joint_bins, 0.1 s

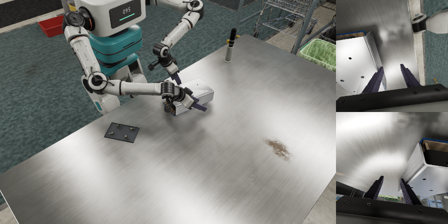R joints 56 19 -63 67 -96 48 -42, 611 34 821, 27 69 -67, -94 34 -3, 60. L joints 89 12 -110 102 79 -94 -16, 395 106 818, 10 40 -91, -95 31 3, 60. Torso joints 346. Base. Camera 1125 -832 1745, -46 54 -70, 76 65 1

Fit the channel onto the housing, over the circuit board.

128 128 128 128 128 128 128 127 128 128 128 128 128 128 128 127 128 128 128 128
